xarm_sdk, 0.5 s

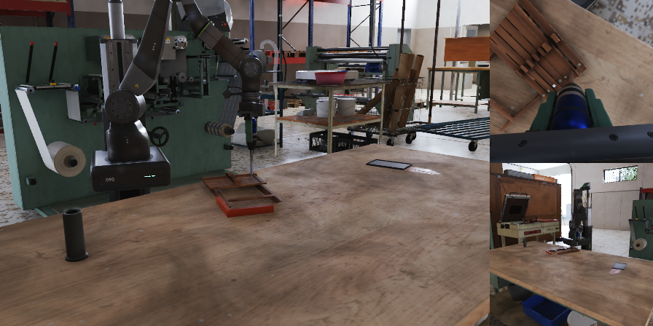R 249 391 156, 2 -1 -100, -81 59 -2, 36. Base. Camera 1676 -71 420, -93 29 -23, 30 95 -1
arm.set_servo_cartesian([249.5, 391.3, 156.0, -178.8, 0.4, -126.2])
arm.set_gripper_position(279)
base.move(0.0, 0.0, 0.0)

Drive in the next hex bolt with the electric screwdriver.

arm.set_servo_cartesian([248.2, 390.0, 150.5, -179.7, -0.4, -126.2])
arm.set_gripper_position(202)
